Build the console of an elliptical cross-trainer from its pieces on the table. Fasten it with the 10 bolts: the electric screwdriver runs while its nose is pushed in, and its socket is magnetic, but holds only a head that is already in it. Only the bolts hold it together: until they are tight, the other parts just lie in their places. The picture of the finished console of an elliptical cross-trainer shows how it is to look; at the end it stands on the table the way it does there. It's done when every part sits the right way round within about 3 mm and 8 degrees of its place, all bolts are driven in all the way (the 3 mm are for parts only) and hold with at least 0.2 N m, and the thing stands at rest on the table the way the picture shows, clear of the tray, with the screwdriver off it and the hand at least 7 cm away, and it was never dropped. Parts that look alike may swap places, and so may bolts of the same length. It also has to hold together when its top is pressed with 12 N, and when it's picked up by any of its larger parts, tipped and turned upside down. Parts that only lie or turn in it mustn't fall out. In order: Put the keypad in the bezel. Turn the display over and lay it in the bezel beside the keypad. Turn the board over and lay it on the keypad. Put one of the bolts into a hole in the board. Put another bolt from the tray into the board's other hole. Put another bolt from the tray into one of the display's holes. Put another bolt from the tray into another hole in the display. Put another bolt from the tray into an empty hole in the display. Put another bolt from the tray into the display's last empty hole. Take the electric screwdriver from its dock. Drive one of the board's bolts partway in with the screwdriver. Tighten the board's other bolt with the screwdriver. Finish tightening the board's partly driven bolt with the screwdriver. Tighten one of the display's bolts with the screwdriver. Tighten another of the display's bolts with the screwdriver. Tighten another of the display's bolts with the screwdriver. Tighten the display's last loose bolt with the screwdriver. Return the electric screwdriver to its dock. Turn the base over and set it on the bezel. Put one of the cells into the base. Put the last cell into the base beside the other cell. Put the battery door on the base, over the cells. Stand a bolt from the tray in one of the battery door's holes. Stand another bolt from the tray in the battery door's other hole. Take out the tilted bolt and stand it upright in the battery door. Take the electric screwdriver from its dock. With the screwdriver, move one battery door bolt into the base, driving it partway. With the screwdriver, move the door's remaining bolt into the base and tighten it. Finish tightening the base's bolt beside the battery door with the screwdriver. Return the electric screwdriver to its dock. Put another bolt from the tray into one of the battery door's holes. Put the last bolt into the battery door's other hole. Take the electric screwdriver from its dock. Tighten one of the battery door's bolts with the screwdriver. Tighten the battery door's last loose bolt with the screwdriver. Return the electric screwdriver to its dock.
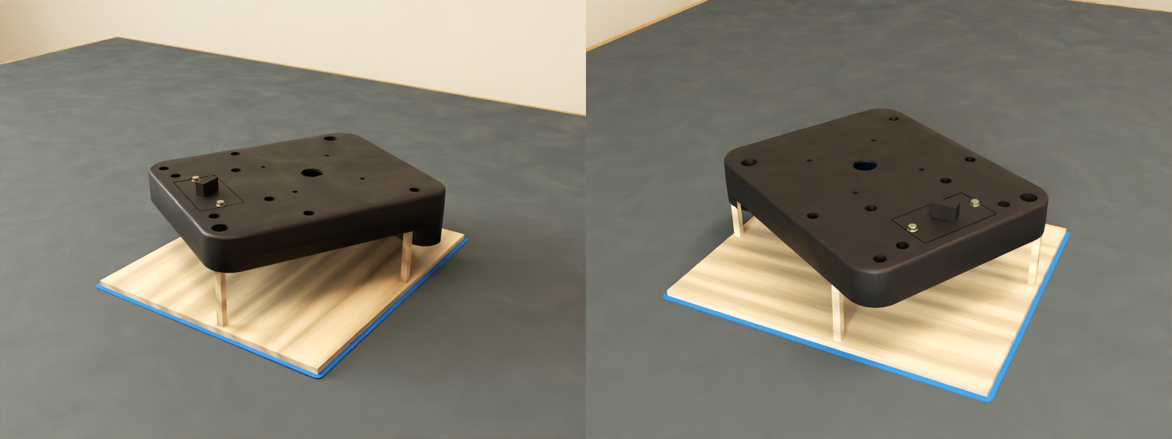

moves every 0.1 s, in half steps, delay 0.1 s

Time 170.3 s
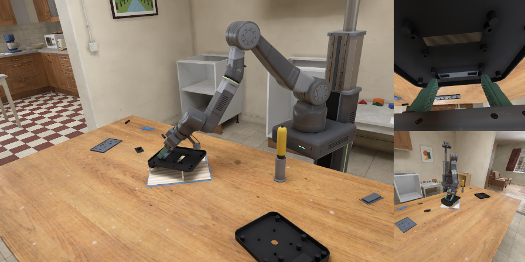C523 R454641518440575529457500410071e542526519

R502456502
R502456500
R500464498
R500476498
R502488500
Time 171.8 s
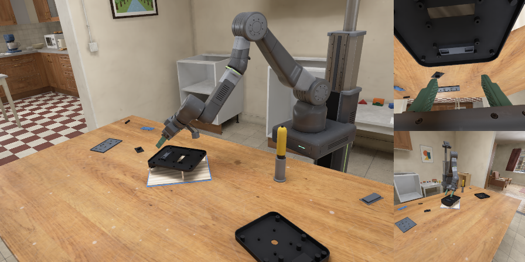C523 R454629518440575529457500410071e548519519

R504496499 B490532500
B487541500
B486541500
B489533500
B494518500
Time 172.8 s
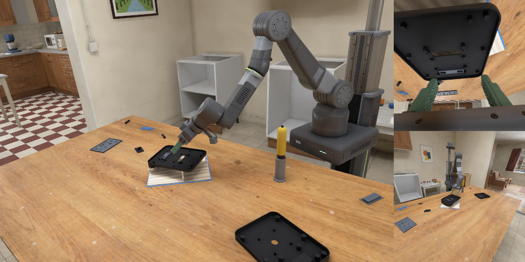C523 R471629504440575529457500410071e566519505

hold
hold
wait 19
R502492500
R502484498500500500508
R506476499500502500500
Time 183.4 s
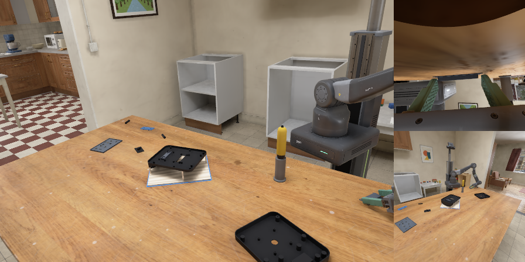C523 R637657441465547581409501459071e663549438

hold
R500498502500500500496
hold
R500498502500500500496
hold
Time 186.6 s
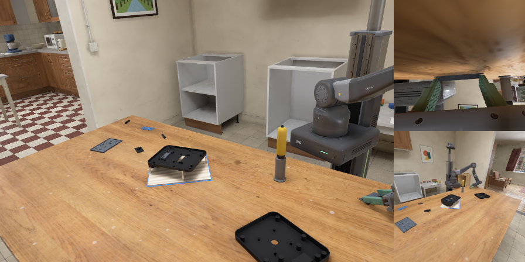C523 R636655440465550579409501459063e663547438

R475476490474492486500
R472478488468490483500
R470480485468490483500
R470486485468492483500
R472492488468492483500
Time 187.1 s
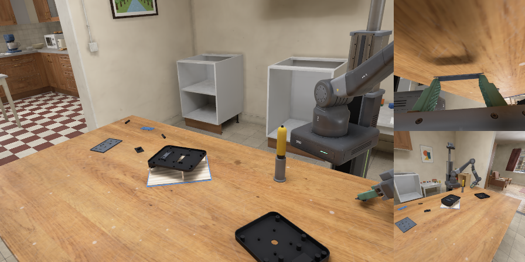C523 R629650437469573560412502452063e656530447

R472494488469490481500
R472494488469490481500
R474494488470490481500
R474496488470492481500
R472496486471492479500
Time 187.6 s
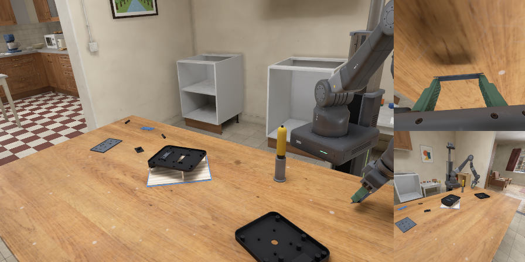C523 R621649433480592533418502444063e647516457

R470496483471490479500
R470498483471492479500
R470498485471492479500
R472498486471490477500
R472498484473490478500
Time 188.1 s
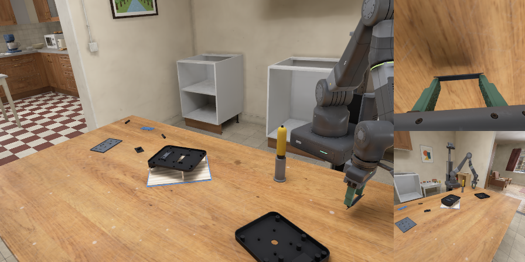C523 R612648428498600505423502436063e635509465

R472502484473492478500
R474504486473492476500
R474502486474490474500
R474502486476490474500
R476502484476490474500
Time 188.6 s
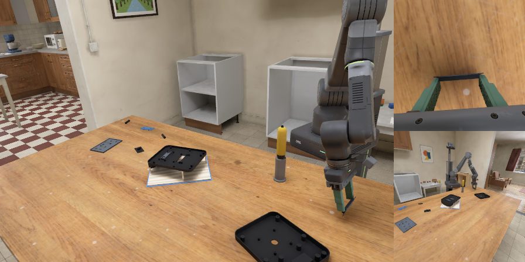C523 R605649423521596481429502430063e620509468

R476502486476490474500
R474502488474492474500
R474502486474492474500
R474506484476490472500
R474512484476490472500
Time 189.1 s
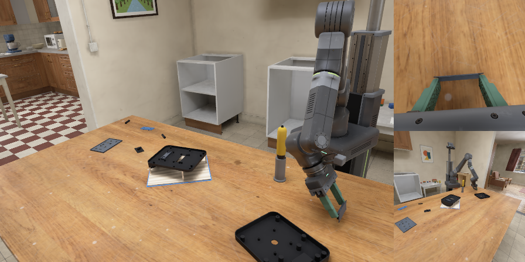C523 R597650418546581462435501424063e601516468

R474516486478492472500
R476518488480492475500
R479516491481492477500
R485512494485494481500
R492510497491498491500
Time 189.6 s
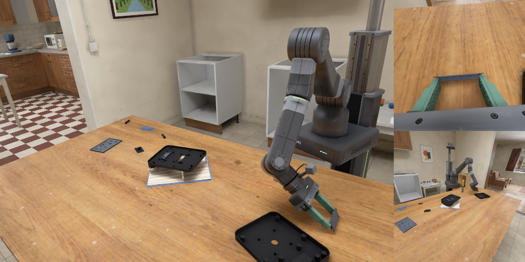C523 R590655414566559453442500419063e583532465

R498510500497500495500
hold
hold
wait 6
R502498500500500500514
R502498500500500500505
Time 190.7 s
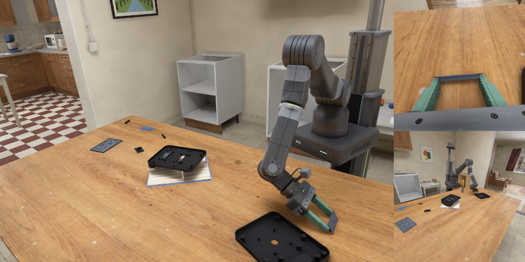C523 R590657414568555452442500418063e579537464

hold
hold
hold
hold
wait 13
R497498504
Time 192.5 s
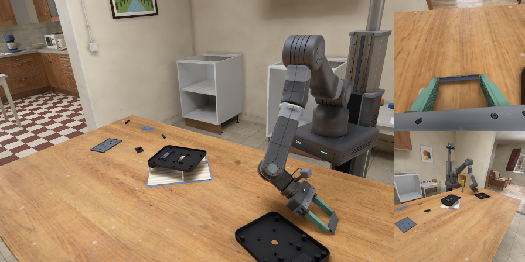C523 R590657413568555452442500418068e579537464

R493498507
R491498509
R491498509
R491498509
R493498507
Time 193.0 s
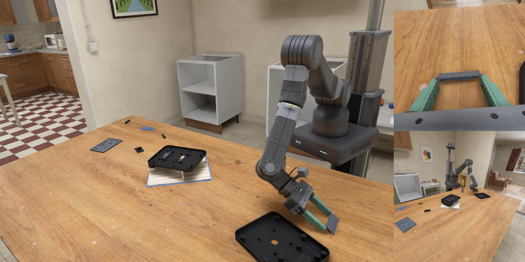C523 R588657415568555452442500418068e578537465

R493498507
R493498509
R491500509
R491500509
R491498509
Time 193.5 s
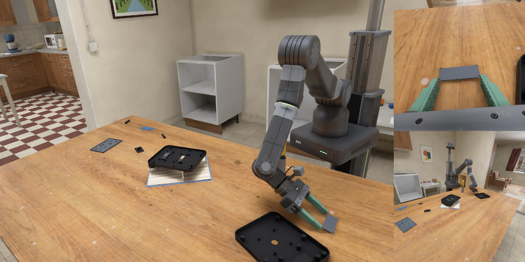C523 R585657417568555452442500418068e576537466

R493498507
hold
R500500502
hold
hold
hold
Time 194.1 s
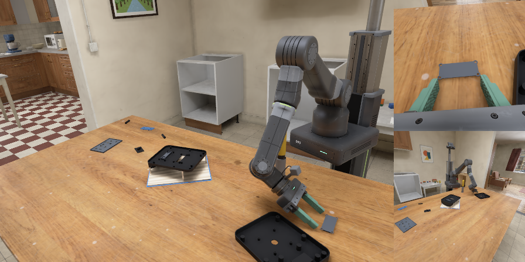C523 R584657418568555452442500418068e575537467

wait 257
R500496502
R502490502
R502484502
R500482502504498503500
R500480502507498505520
R502478502514496512500
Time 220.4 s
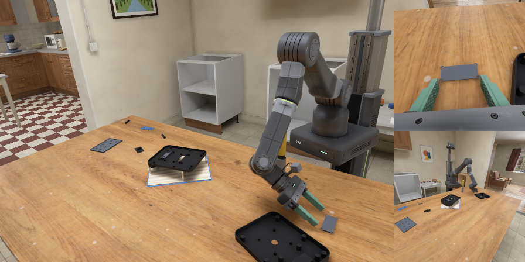C523 R583654418568557454443501418068e576535468

R506478501523496520500
R513472494525496524500
R516470490524498526500
R518476489520498529500
R522486489516498531500
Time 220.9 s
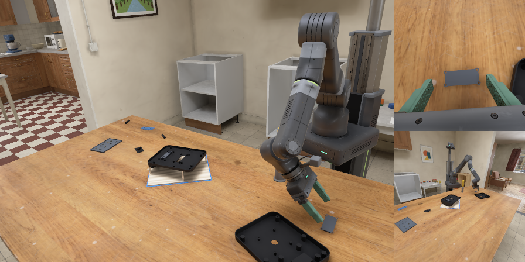C523 R586647416555578469444507417088e590523467

R520496491512500528500
R513502492507502523500
R509504493503502517500
R509502497502500510500
hold
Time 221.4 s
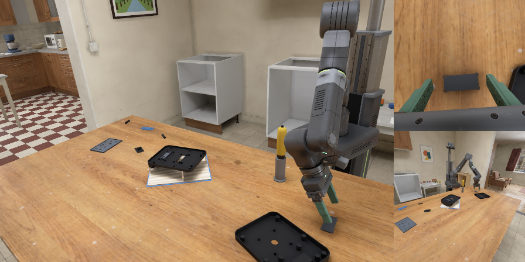C523 R590647414537590476443502418088e604516466

hold
hold
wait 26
R502502502
R502518500
R502532500
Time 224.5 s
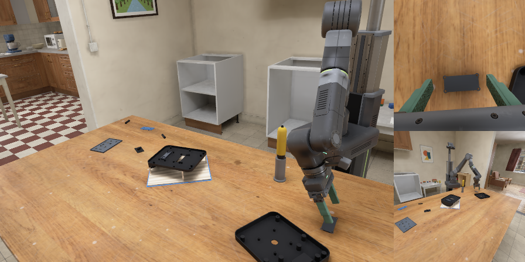C523 R591647413536590476443501418088e605516466

R500536498500502502500
R498534500
R500526502
R499516504
R499506504
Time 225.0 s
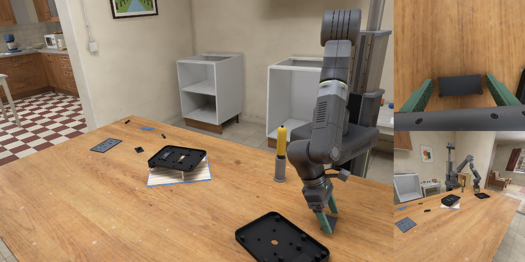C523 R591656413535591476443501418088e603522461

hold
hold
R502498502500500500496
hold
hold
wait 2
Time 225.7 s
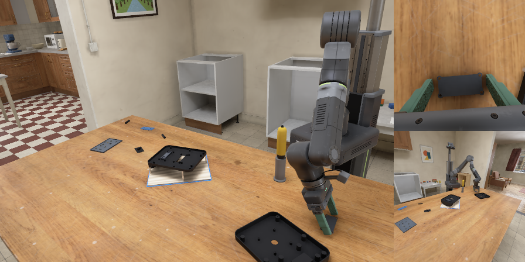C523 R591657413535591476443501418084e602522460

R500498502500500500496
hold
R500498502500500500496
hold
R502498502500500500496
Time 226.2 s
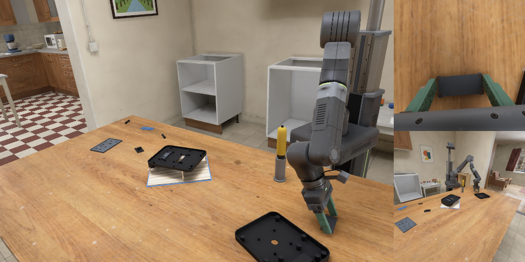C523 R591657413535591477443501418076e602522460

hold
R502498502500500500496
hold
hold
hold
hold
R500500502
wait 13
R500494502
R500484502
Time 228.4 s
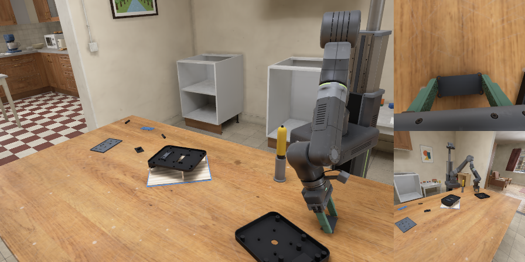C523 R591657413535591477443501418072e602522460

R499476504
R497470506498498500500
R479460519
R458450538500498500500
R439446551500496500500
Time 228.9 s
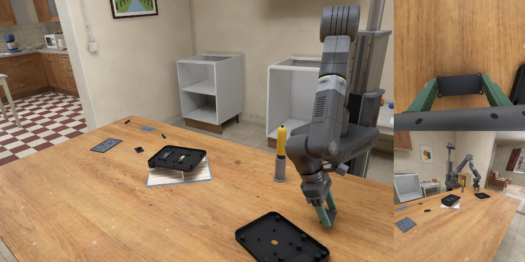C523 R588651415535590476443501418072e603518465

R428452558500496500500
R426464563500496500500
R425474567
R425480569502498500500
R423486567502496500500
